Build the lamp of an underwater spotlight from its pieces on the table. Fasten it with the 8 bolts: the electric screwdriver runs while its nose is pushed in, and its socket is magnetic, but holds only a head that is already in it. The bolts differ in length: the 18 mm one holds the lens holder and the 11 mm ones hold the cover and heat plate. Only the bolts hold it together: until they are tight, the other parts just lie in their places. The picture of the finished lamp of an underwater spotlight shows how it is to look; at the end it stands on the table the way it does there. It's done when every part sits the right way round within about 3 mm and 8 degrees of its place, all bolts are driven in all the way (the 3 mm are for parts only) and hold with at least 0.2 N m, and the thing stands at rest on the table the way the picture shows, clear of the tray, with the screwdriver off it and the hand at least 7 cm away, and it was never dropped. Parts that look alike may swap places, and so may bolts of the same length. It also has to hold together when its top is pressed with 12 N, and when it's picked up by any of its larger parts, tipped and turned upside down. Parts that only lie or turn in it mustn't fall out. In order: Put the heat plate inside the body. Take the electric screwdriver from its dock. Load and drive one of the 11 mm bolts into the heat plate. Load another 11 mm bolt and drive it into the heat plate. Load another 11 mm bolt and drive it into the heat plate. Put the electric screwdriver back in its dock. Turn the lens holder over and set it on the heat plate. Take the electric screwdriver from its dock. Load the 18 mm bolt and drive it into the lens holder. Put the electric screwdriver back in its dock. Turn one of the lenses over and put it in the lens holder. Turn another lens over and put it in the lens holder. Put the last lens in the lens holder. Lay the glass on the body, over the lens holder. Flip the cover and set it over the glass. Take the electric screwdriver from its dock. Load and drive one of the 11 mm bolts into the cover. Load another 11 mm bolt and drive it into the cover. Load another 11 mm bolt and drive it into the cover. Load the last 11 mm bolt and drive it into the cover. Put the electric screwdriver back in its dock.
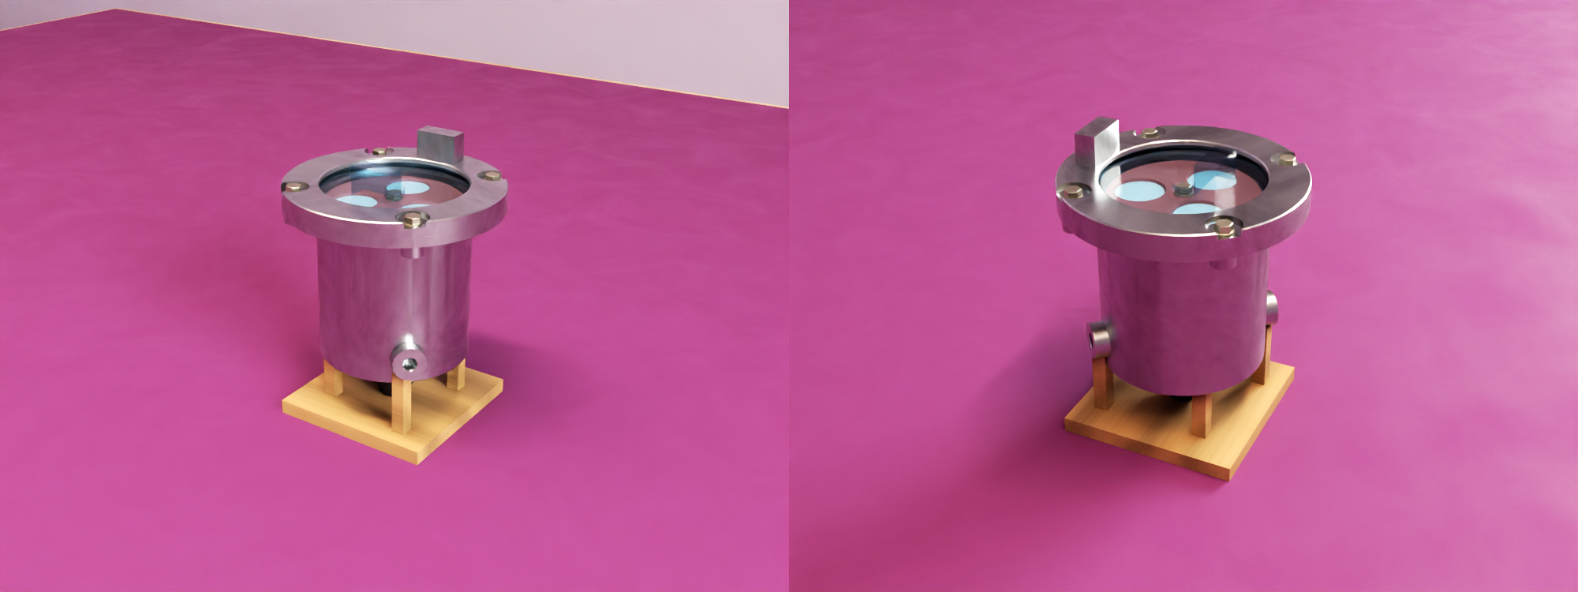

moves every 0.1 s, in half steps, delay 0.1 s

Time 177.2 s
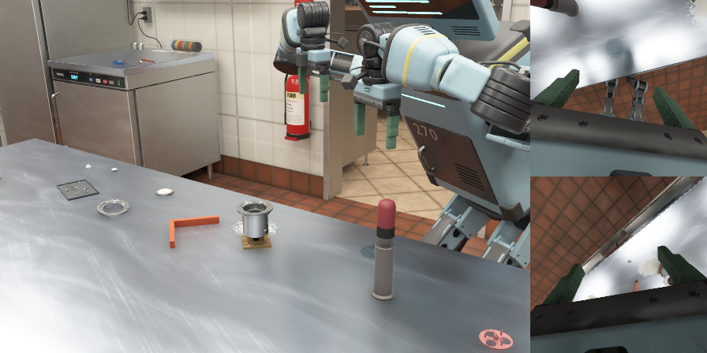C520 R529583630500600500541500409110e517564697 L557591547500600501459499591110e602556487

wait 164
B500499501
B502496504
B503491508
B505487512
B506484515
B508480518
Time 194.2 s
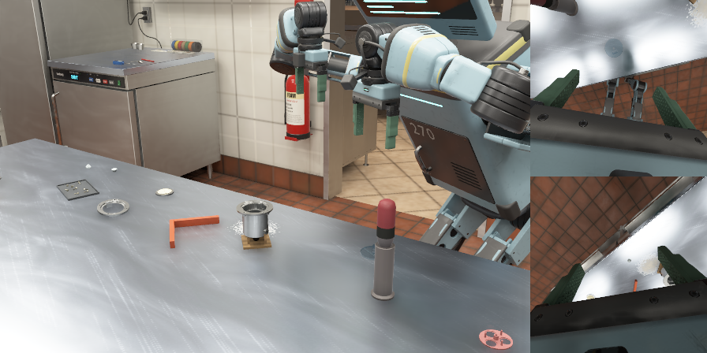C520 R527583630500600500543500410110e513564697 L557591547500600501457499590110e603556488

B509477521
B511474524
B512471526
B513469529
B513467531
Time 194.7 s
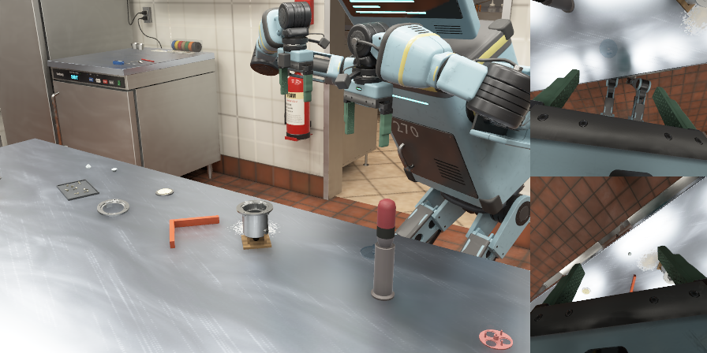C520 R516583631500600500550500414110e497564696 L552591550500600501450499587110e603556496

B514465532
B514464533
B515463534
B516463535
B516463535
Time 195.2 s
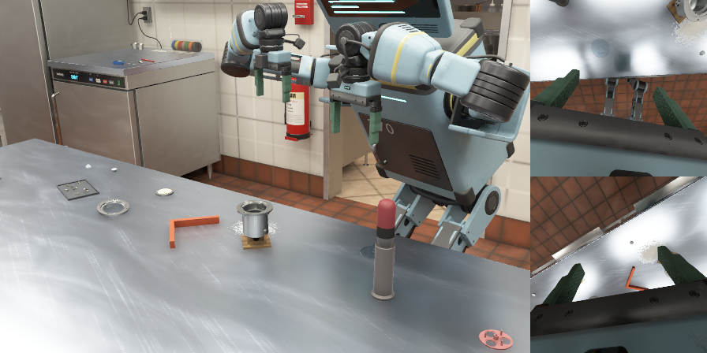C520 R500583630500600500561500420110e473564692 L546591555500600501440499580110e604556506

B515463534
B514463533
B514465532
B514467531
B513469529
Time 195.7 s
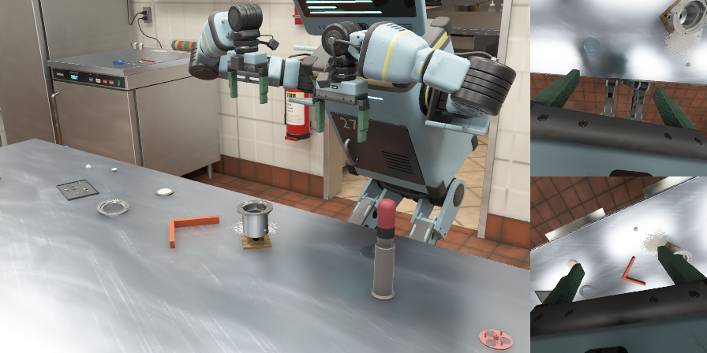C520 R484583626500600500570500429110e448564685 L539591558500600501430499571110e602556518

B511471527
B510474524
B509477521
B508480518
B507484515
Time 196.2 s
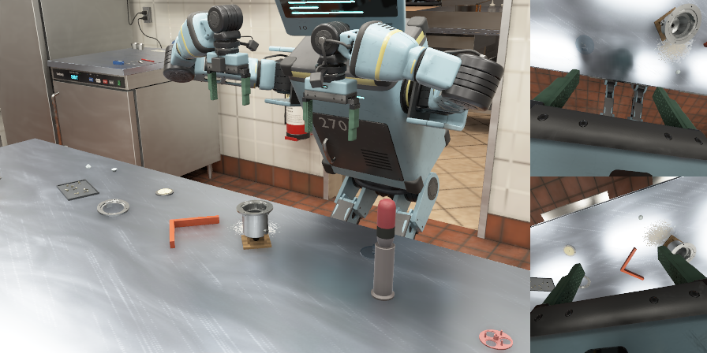C520 R471583622500600500577500436110e431564677 L533591560500600501423499564110e600556526

B505488512
B503491508
B502495505
hold
hold
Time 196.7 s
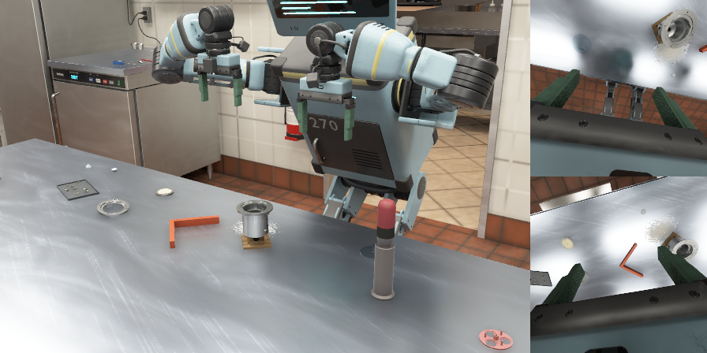C520 R467583620500600500580500439110e424564673 L531591560500600501420499561110e599556529

hold
hold
hold
hold
hold
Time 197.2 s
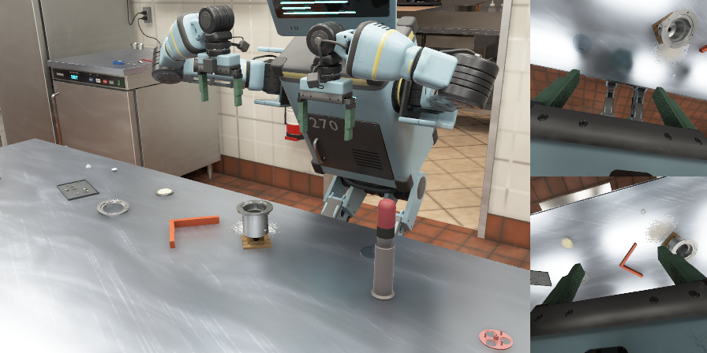C520 R467583620500600500580500439110e424564673 L531591560500600501420499561110e600556529

hold
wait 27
R494506503500504500500 L498502500
R487516508500512500494e496500525 L494504501
R472532517500524500500e494496554 L488508504
R459548525500536500495e496496576 L481512507
